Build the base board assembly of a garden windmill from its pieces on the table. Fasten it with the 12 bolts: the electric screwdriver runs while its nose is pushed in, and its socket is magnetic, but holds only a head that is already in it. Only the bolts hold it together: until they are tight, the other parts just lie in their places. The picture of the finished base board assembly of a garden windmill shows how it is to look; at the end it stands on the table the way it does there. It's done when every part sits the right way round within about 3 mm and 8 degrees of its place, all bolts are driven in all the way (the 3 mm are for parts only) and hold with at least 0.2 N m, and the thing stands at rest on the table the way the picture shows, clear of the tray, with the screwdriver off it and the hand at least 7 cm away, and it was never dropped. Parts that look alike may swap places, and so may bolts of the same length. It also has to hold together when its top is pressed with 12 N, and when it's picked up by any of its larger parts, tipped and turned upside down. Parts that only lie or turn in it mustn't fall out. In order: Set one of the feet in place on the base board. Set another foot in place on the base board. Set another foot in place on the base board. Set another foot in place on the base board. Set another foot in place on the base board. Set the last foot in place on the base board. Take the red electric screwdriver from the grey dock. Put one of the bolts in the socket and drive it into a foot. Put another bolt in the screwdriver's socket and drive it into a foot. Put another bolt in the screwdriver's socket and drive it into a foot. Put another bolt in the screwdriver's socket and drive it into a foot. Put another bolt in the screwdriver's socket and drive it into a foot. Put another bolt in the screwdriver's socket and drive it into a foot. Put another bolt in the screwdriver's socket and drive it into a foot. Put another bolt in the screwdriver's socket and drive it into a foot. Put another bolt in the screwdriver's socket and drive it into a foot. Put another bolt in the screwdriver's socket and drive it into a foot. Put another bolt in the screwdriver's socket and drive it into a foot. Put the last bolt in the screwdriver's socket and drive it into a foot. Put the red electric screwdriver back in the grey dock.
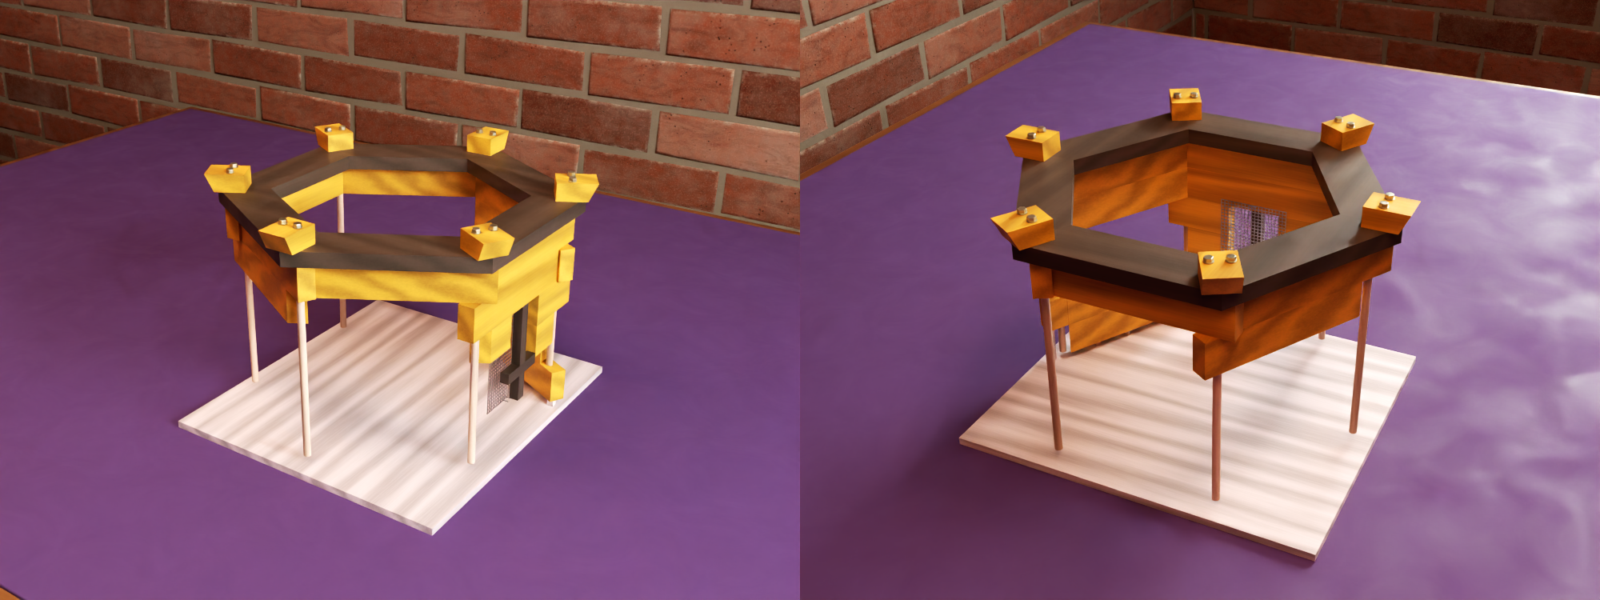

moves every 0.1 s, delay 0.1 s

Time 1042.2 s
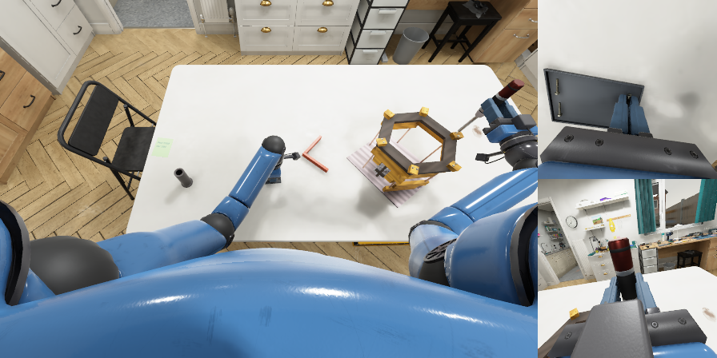C564 R660620373499499600600500501029e593635274 L498706350500600499509500400005e458644280 E500564

R500502500
R500502500
R499503500
R500505501
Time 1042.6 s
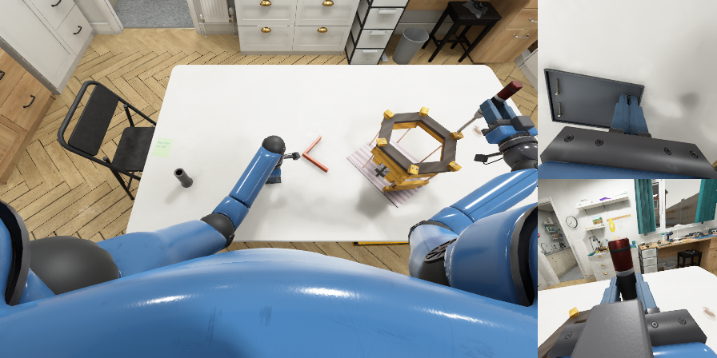C564 R660621373499499600600500501029e593635274 L498706350500600500509500400005e459644281 E500564

R500506501
R500506501 L501500500
hold
R501506501
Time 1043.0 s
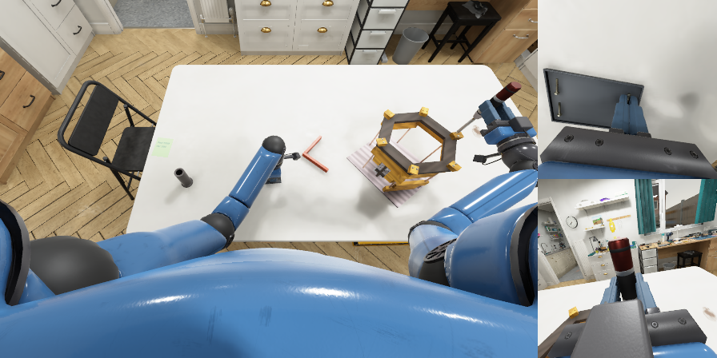C564 R660622373499498600600500501029e593636274 L498706350500600500509500400004e459644281 E500564

hold
L501500501500500500495
hold
hold
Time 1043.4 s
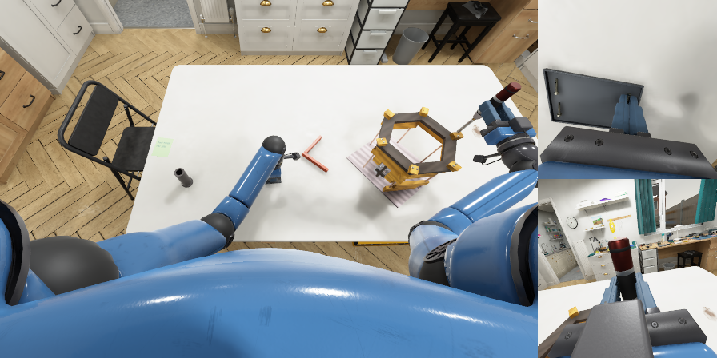C564 R660622373499498600600500501029e593636274 L498706350500600499509499400004e459644281 E500564

hold
hold
hold
hold
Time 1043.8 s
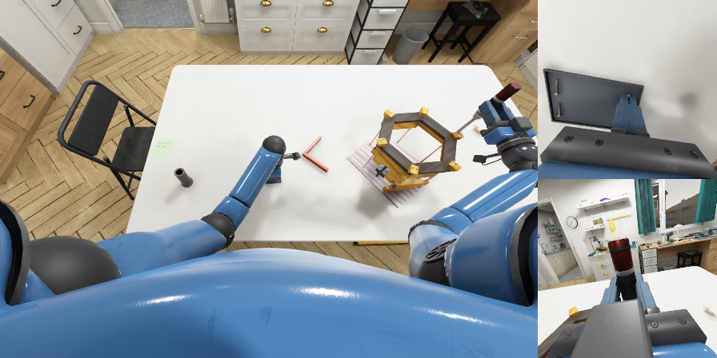C564 R660622373499498600600500501029e593636274 L498706350500600499509499400002e459644281 E500564

R500505501
hold
hold
R501505501
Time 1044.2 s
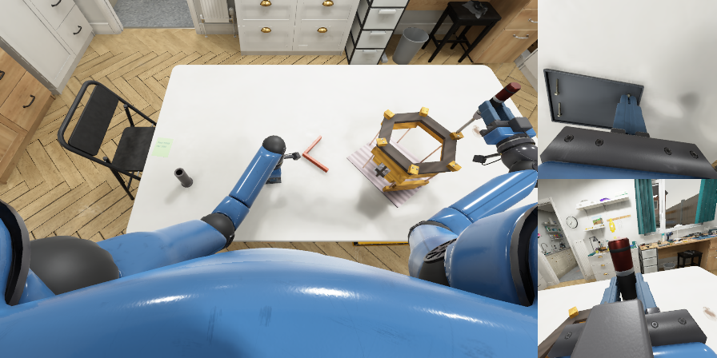C564 R660622373499498600600500501029e593636274 L498706350500600499509499400002e459644281 E500564

hold
R500505501
L501498500
L502494500
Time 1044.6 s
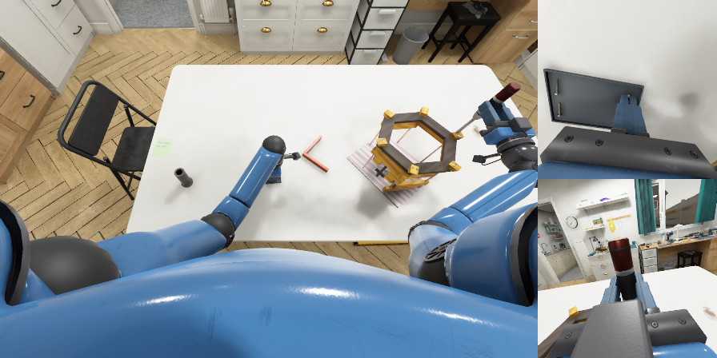C564 R660622373499498600600500501029e593636274 L498706350500600499509499400002e459644281 E500564

R501505501 L504488501500501499500
L508483502500502496500
L518479504499504490500
L528477505499507484500
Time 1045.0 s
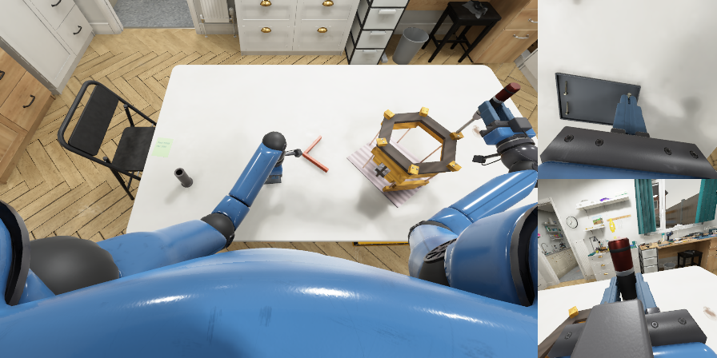C564 R660622373499498600600500501029e593636274 L501700351505600500506499400002e459644281 E500564

R501505501 L538476507500510477500
L545475508500511471500
R501505501 L550474507500509468500
L553472507501506468500
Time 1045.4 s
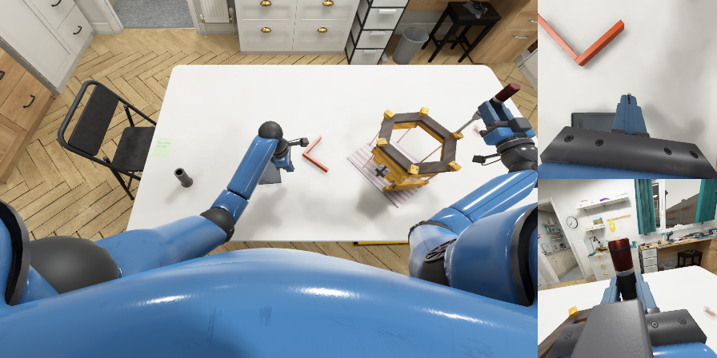C564 R660623373499498600600500501029e593636274 L518689353540591496491500400002e459642284 E500564

R501505501 L554471508501504468500
R501506501 L553471510501501468500
L552471511500497469500
L550471510500494470500
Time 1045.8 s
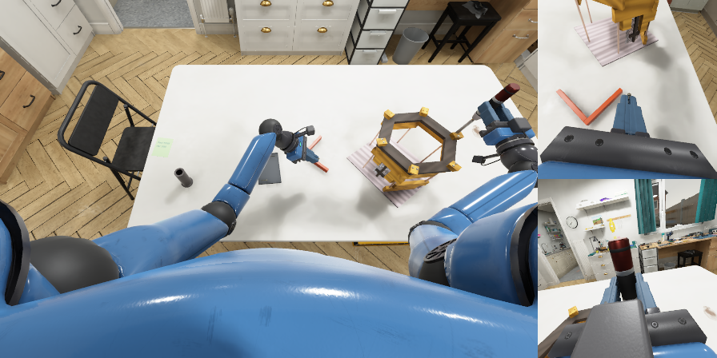C564 R660623373499498600600500501029e593636274 L538678356574567495488505401002e460640288 E500564

L550470511499491472500
L548471512498489474500
R501506501 L545472512497488477500
L540475512497488481500
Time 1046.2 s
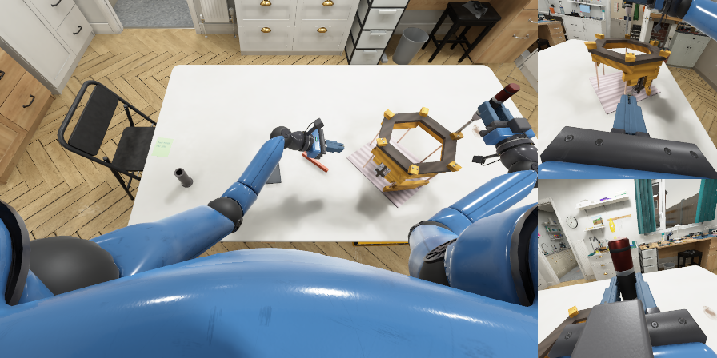C564 R660623373499498600600500501029e593636274 L560665361595531504502506400002e465638290 E500564

L530479509497490487500
L518483506498493492500
L509489503499496496500
R500506501 L503494502
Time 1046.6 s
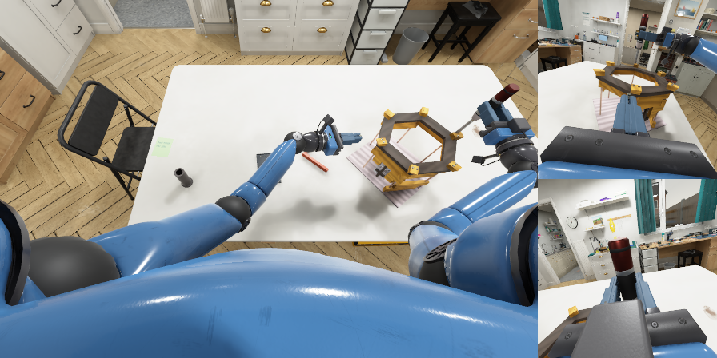C564 R660623373499498600600501501029e593636274 L573654365598510517517501402002e470636290 E500564

hold
hold
hold
hold
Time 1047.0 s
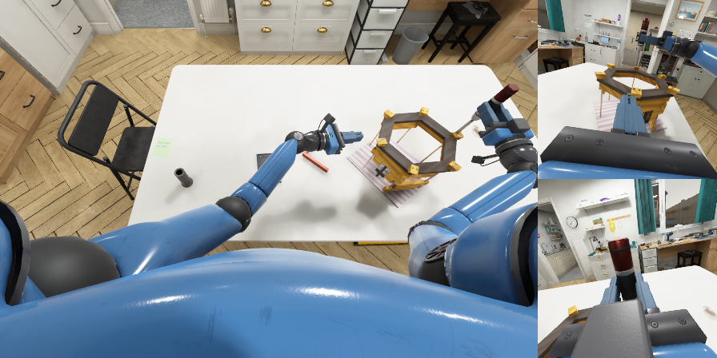C564 R660623373499498600600500501029e593636274 L573653365598510518518500402002e470636290 E500564

hold
hold
hold
R500506502
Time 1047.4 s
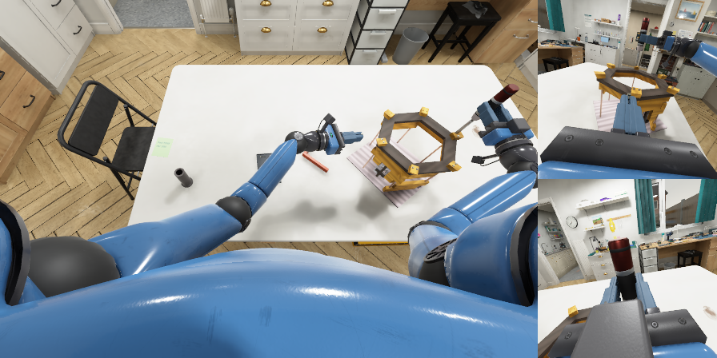C564 R660623373499498600600500501029e593636274 L573653365598510518518500402002e470636290 E500564

hold
hold
R501505501
hold
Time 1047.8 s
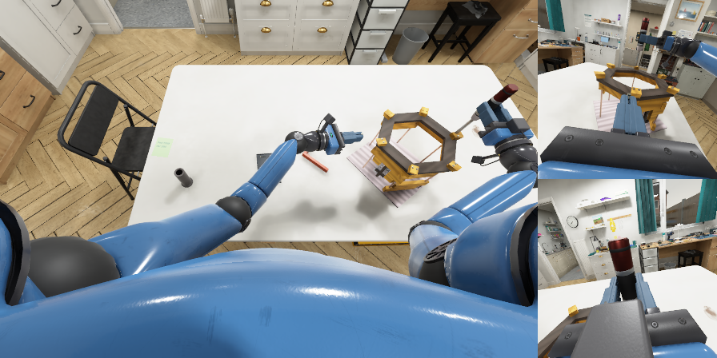C564 R660624373499498600600500501029e593636274 L573653365598510518518500402002e470636290 E500564

hold
hold
hold
hold
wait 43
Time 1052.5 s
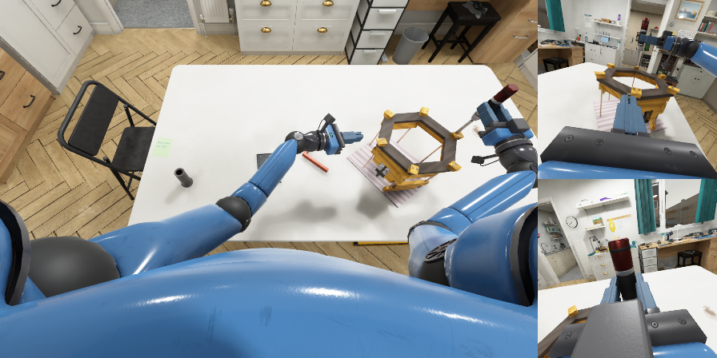C564 R660624373499498600600500501029e593636274 L573653365598510518518500402002e470636290 E500564

hold
hold
hold
hold
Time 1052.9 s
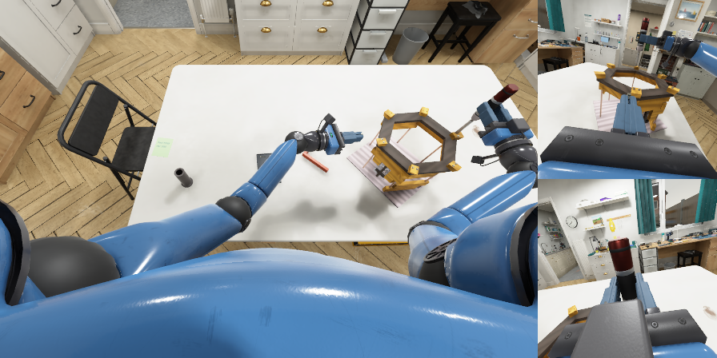C564 R660624373499498600600500501029e593636274 L573653365598510518518500402002e470636290 E500564

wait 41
R501505501499499500500
R500503502499497500500
R500502501500497500500
R500501501500497500500
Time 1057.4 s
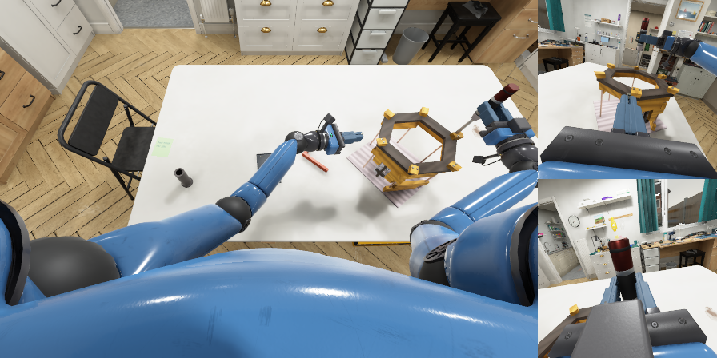C564 R660623373496499600600500504029e594635274 L573653365598510518518500402002e470636290 E500564

R499500501500497499500
R499497501
R500493501
R500487500
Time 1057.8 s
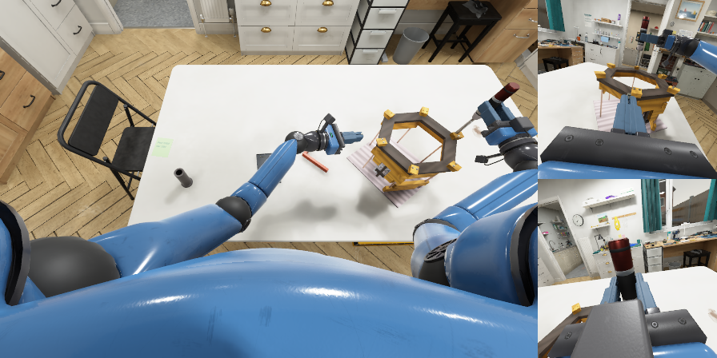C564 R659623373493499600600500507029e595634274 L573653365598510518518500402002e470636289 E500564

R499484499
R498490499
R494493499500499501500
R488493499500497501500
